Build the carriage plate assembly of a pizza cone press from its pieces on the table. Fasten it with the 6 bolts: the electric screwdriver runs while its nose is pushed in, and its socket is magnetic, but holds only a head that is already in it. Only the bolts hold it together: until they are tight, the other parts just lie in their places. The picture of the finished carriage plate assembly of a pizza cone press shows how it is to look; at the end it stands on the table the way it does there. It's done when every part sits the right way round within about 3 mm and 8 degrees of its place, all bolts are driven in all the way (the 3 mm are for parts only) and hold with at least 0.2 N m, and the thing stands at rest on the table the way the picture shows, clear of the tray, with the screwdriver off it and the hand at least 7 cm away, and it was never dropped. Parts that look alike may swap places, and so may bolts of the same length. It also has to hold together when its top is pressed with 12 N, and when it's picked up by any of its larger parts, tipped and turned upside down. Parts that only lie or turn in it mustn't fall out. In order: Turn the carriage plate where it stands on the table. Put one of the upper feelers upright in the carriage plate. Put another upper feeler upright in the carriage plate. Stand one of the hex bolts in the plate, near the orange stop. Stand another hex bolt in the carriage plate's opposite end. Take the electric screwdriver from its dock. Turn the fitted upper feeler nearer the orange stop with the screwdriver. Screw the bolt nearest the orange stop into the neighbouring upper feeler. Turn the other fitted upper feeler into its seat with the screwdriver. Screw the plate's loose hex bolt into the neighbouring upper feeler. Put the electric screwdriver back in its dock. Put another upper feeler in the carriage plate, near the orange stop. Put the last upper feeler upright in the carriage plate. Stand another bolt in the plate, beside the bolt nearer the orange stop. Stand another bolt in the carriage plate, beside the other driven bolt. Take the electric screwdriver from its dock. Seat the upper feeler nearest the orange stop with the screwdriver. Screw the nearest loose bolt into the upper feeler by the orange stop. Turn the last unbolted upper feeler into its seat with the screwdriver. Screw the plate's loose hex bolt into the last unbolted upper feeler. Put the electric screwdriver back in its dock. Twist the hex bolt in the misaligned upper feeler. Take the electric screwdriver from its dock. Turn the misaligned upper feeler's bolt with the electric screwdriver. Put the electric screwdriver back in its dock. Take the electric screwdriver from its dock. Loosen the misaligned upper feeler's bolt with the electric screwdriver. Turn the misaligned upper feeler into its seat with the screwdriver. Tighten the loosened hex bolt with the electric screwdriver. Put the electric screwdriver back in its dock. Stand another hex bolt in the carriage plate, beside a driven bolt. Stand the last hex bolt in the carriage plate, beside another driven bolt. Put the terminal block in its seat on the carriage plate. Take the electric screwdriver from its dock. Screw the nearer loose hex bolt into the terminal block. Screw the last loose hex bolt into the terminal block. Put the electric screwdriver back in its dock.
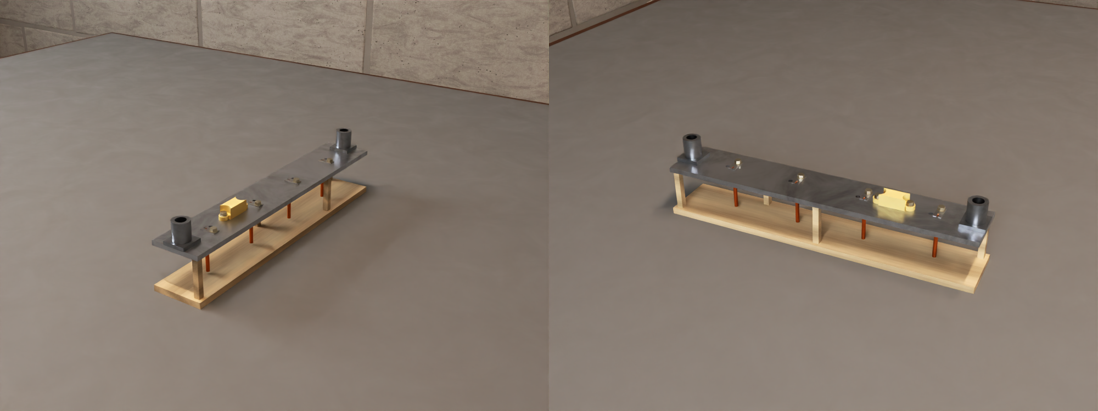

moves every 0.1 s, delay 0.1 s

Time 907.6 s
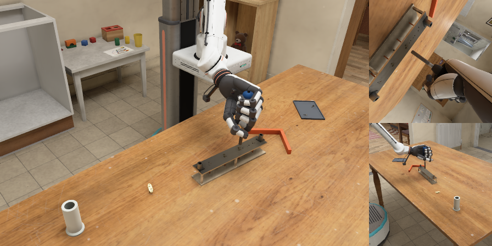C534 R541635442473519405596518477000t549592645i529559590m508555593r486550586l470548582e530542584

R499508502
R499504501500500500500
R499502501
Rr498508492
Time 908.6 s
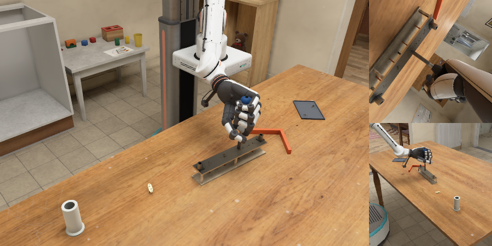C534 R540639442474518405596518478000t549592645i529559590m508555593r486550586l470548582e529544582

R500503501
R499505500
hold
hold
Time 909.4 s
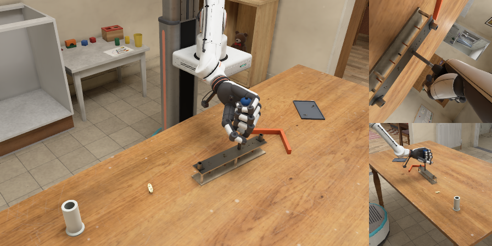C534 R540640441475520405596517478000t549592645i529559590m507555593r486551586l469548582e529545581

hold
R499502502r499508491
R499502502499500501500
R499502503
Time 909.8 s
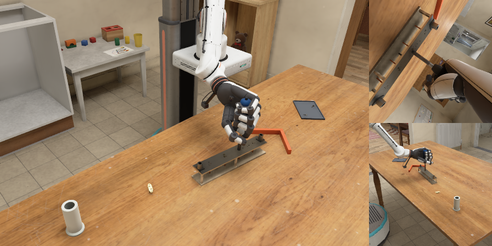C534 R540641441474519405596517477000t549592645i529559590m507555592r486551586l469548582e529545581

Ri501507494
R500503502
hold
hold
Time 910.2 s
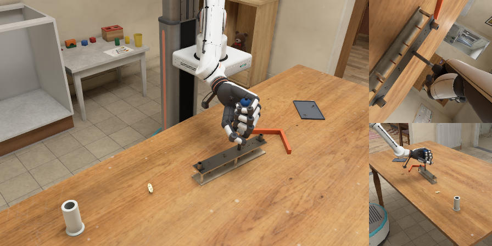C534 R540641441474519405596517477000t549592645i529559590m507555592r486551586l469548582e529545581

R500503501
hold
Rm500509493
R499502502
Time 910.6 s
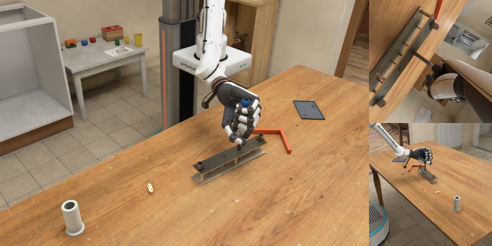C534 R540641441474519405596517477000t549592645i529559590m507555592r486551586l469548582e529545580

hold
hold
hold
Rr499509492
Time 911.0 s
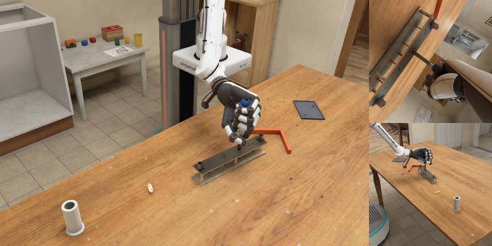C534 R540641441474519405596517477000t549592645i529559590m508555592r486551586l470548582e529545580

Ri500507494
hold
hold
hold
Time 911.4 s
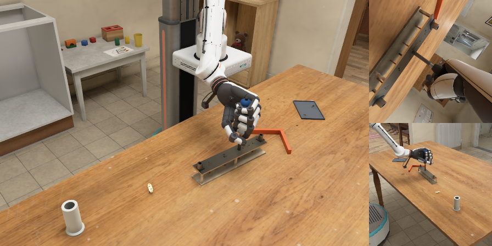C534 R540641441474519405596517477000t549592645i529559590m508556592r486551586l470548582e529545580

hold
R499502502
R499501502
R499499503
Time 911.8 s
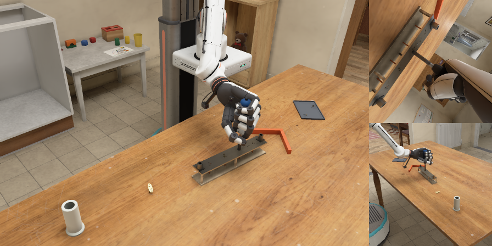C534 R540641441474519405596517477000t549592645i529559590m508556592r486551586l470548582e529545580

R500497503
R499496503
R499495503
R499492503
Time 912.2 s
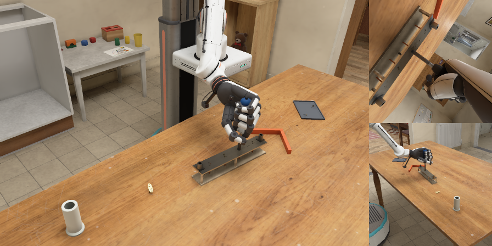C534 R540640441474518405596517477000t549592645i529560590m508556592r487551586l470548582e529545581

R500490502
R500488501
R500487501
R500489501m499509493
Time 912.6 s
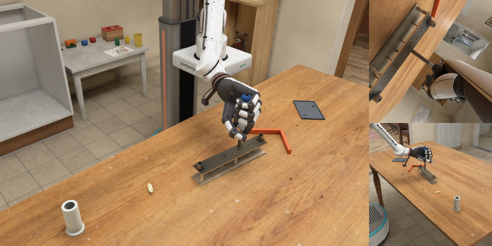C534 R540636441474517405596517477000t549592645i529559590m508556592r487551586l470548582e529543583

R500492501
hold
hold
hold
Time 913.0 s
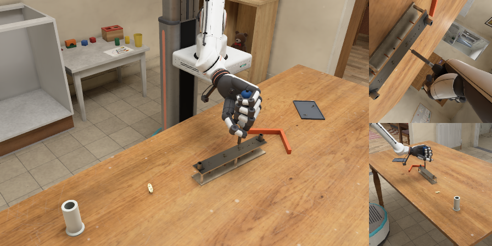C534 R540634441474518405596518477000t549592645i529559590m508556592r486551586l470548582e529542584

hold
Rl499507491
hold
Ri501506495
hold
Rr498508492
Ri500506495l499507490
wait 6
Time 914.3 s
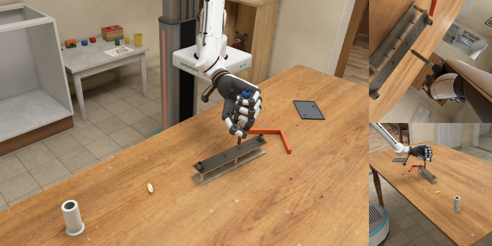C534 R540634441474518405596518477000t549592645i529559590m508556592r486551586l469549582e529542584

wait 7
Rl499507489
Rr499508491
hold
hold
hold
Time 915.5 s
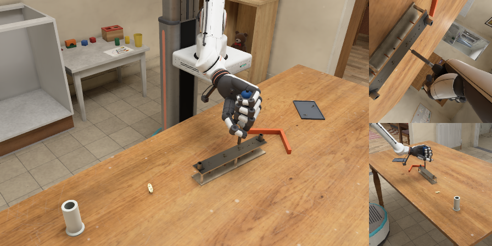C534 R540634441474518405596518477000t549592645i529559590m508556592r486551586l470548582e529542584

hold
hold
Rm500510493r499509492
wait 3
R501495502
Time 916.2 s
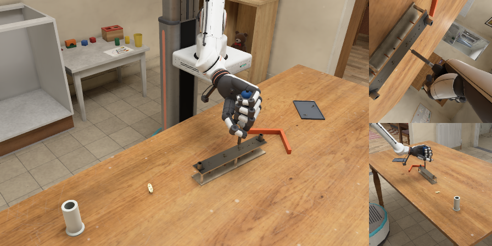C534 R540634441474518405596518477000t549592645i529559590m508556592r486551586l470548582e529542584

R504493504
R511494511
R518496518
R524496523499500500500
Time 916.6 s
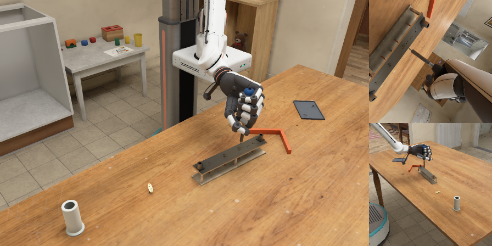C534 R543633444474518405596518477000t549592645i529559590m508556592r486551586l470548582e530541586

R525497524
R519499519i500505496m499510493
R512499512
R506502506
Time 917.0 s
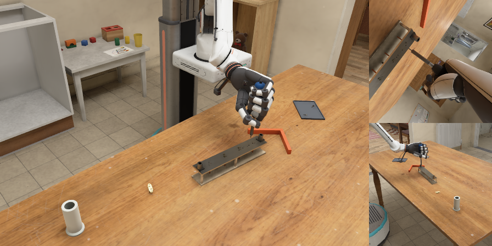C534 R552632453474516405596518477000t549592645i529559590m508556592r486551586l470548582e534537592

R502502503
R500502501
hold
R500498501
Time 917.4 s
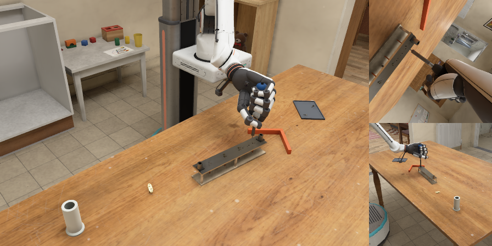C534 R553633453474516405596518477000t549592645i529559590m508556592r486551586l470548582e535537592

hold
hold
hold
hold
Rr498509492
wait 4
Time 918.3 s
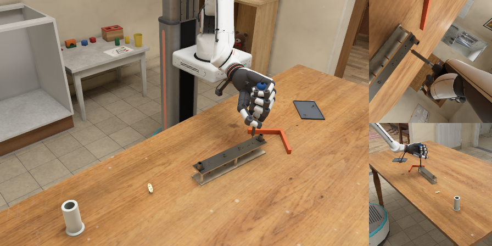C534 R553633453474516405596518477000t549592645i529560590m508556592r486551586l470548582e535537592

hold
hold
hold
hold
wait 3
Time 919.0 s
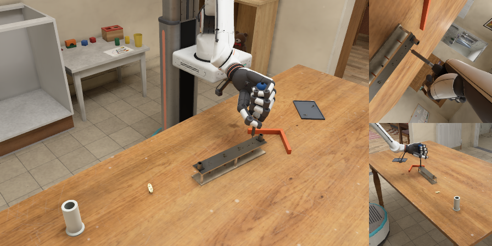C534 R553633453474516405596518477000t549592645i529560590m508556592r486551586l470548582e535537592

hold
hold
Ri500504495
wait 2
Rl500507489
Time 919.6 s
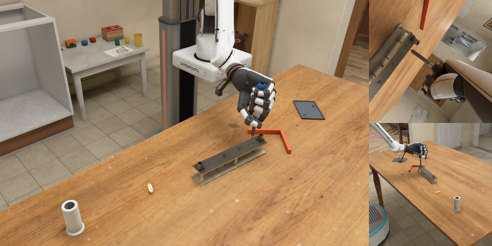C534 R553633453474516405596518477000t549592645i529559590m508556592r486551586l469548582e535537592

hold
Rr499509492
hold
hold
Rl499507489
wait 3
Rl499507490
